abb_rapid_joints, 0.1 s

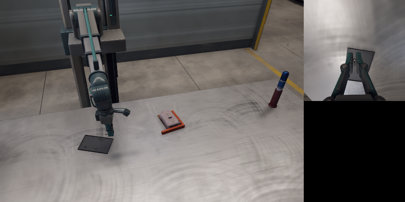R joints -1 82 124 122 4 -81 103, 752 31 74, 1 8 -100, 98 -22 -1, 6. Torso joints 670. Base. Camera 1572 5 888, -76 21 -62, 26 97 1
MoveAbsJ [-1.3,81.9,124.0,122.3,4.1,-81.0,103.4], vmax, fine, tool0;
g_MoveTo 6.0;
Set_torso [670.0];
Set_base [0.0,0.0,0.0];

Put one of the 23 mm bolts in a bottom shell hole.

MoveAbsJ [-1.9,82.1,124.7,123.1,5.4,-81.8,91.9], vmax, fine, tool0;
g_MoveTo 0.0;
Set_base [0.0,0.2,0.0];
